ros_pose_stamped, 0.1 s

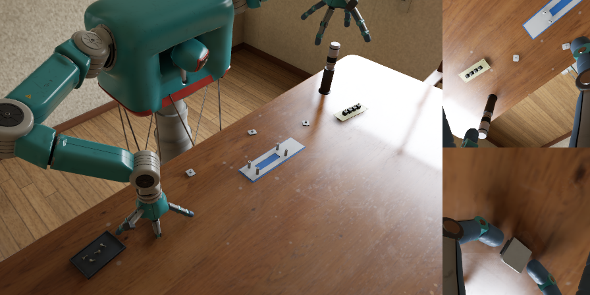R 383 -355 3, 0 1 -100, -89 46 1, 35, tips 0 -25 111, 96 0 108, 0 24 111, -96 0 109. L 462 227 384, 0 1 -100, 3 -100 -1, 126, tips 0 73 123, 96 0 108, 0 -73 123, -96 0 108. Base. Camera 917 -643 816, -52 52 -67, 70 71 1
right_pose: {position: {x: 0.3831, y: -0.3552, z: 0.0029}, orientation: {x: -0.521, y: 0.854, z: 0.003, w: 0.000}}
right_gripper: {position: 0.0352}
right_thumb: {thumb_x: 0.0000, thumb_y: -0.0246, thumb_z: 0.1109}
right_index: {index_x: 0.0961, index_y: 0.0000, index_z: 0.1084}
right_middle: {middle_x: 0.0000, middle_y: 0.0240, middle_z: 0.1111}
right_ring: {ring_x: -0.0960, ring_y: 0.0000, ring_z: 0.1088}
left_pose: {position: {x: 0.4624, y: 0.2274, z: 0.3843}, orientation: {x: -1.000, y: -0.013, z: 0.000, w: 0.005}}
left_gripper: {position: 0.1261}
left_thumb: {thumb_x: 0.0000, thumb_y: 0.0726, thumb_z: 0.1232}
left_index: {index_x: 0.0962, index_y: 0.0000, index_z: 0.1082}
left_middle: {middle_x: 0.0000, middle_y: -0.0727, middle_z: 0.1231}
left_ring: {ring_x: -0.0962, ring_y: 0.0000, ring_z: 0.1082}
base: {forward: 0.0000, left: 0.0000, turn_left: 0.000}

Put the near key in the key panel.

right_pose: {position: {x: 0.3832, y: -0.3552, z: 0.0031}, orientation: {x: -0.521, y: 0.854, z: 0.003, w: 0.000}}
right_gripper: {position: 0.0254}
right_thumb: {thumb_x: 0.0000, thumb_y: -0.0202, thumb_z: 0.1109}
right_index: {index_x: 0.0970, index_y: 0.0000, index_z: 0.1081}
right_middle: {middle_x: 0.0000, middle_y: 0.0195, middle_z: 0.1111}
right_ring: {ring_x: -0.0960, ring_y: 0.0000, ring_z: 0.1090}
left_pose: {position: {x: 0.4625, y: 0.2275, z: 0.3843}, orientation: {x: -1.000, y: -0.013, z: 0.000, w: 0.005}}
left_thumb: {thumb_x: 0.0000, thumb_y: 0.0727, thumb_z: 0.1231}
left_index: {index_x: 0.0965, index_y: 0.0000, index_z: 0.1080}
left_middle: {middle_x: 0.0000, middle_y: -0.0728, middle_z: 0.1231}
left_ring: {ring_x: -0.0965, ring_y: 0.0000, ring_z: 0.1080}
base: {forward: 0.0000, left: 0.0000, turn_left: -0.001}
